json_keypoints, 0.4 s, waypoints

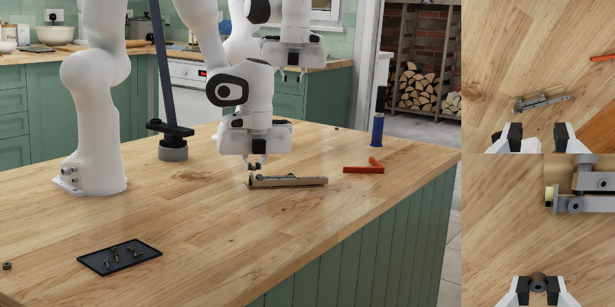R 414 -127 850, 1 -1 -100, 64 77 0, 16. L 339 171 1053, 0 0 -100, 86 52 0, 30. Camera 1260 -1361 1295, -58 77 -27, 79 61 3
{"right": {"points": [413.7, -125.8, 970.2, 403.0, -140.6, 850.3, 425.8, -112.8, 850.2]}, "left": {"points": [339.1, 171.5, 1173.2, 360.3, 183.8, 1053.1, 317.6, 158.1, 1053.3]}}

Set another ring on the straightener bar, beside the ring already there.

{"right": {"points": [398.5, -41.3, 961.6, 387.3, -51.8, 841.6, 411.0, -30.4, 841.7]}, "left": {"points": [322.2, 250.8, 1207.8, 337.6, 269.8, 1087.7, 304.6, 232.4, 1087.9]}}
